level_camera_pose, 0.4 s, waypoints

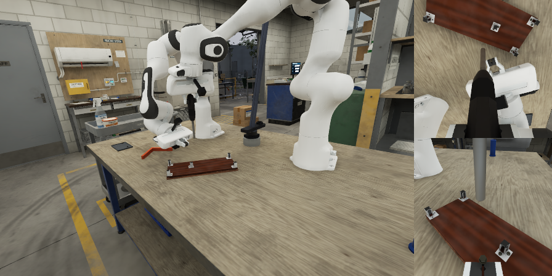R -127 304 891, 74 33 -59, -62 0 -78, 2. L -76 95 853, -12 97 23, -87 1 -49, 28. Camera 1168, -2 30 95, 100 7 0
R468576473574533441438500422002 L481524463488597523413501451028

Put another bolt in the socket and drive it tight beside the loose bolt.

R477576466570528434432500427000 L480526464487596523413500451000
